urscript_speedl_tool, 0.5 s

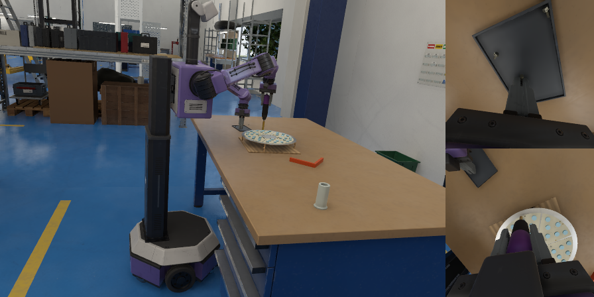R 281 303 1961, 2 98 19, 100 -1 -10, 35. L 161 505 2159, -3 98 -17, 98 -1 -21, 2. Base. Camera 523, 2 29 96, 100 -8 0

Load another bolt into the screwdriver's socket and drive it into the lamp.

speedl(in_tool([0.014, 0.000, -0.059, 0.00, 0.00, 0.00]), a=5) # right
rq_move(255) # right
speedl(in_tool([-0.003, 0.000, -0.015, 0.00, 0.00, 0.00]), a=5) # left
rq_move(255) # left
set_base([0.000, 0.000, 0.000])
